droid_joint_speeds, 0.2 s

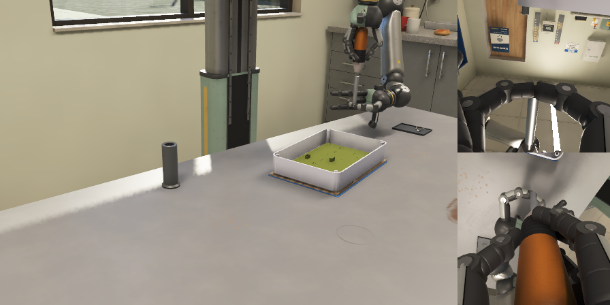R joints 101 -4 -109 97 -68 10 -18, 408 90 289, -4 0 -100, -87 -50 4, 30, tips 0 -20 144, 23 8 147, 0 27 146, -23 7 147. L joints 42 39 -112 64 35 65 -31, 403 86 129, -6 -100 0, 100 -6 -1, 0, tips 0 9 129, 23 -78 145, 0 -5 131, -23 -87 142. Torso joints 886. Base. Camera 1288 -1117 514, -73 58 -35, 62 78 1

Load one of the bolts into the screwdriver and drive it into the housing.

[-0.01, 0.00, -0.01, -0.02, 0.01, 0.00, -0.01, 0.88, 0.000, 0.000, 0.000, 0.000, 0.000, 0.000, 0.000, 0.000, 0.000, 0.000, 0.000, 0.000, -0.15, 0.13, 0.10, 0.24, 0.11, -0.37, -0.04, 1.00, 0.000, 0.000, 0.000, 0.000, 0.000, 0.000, 0.000, 0.000, 0.000, 0.000, 0.000, 0.000, 0.000, 0.000, 0.000, 0.00]
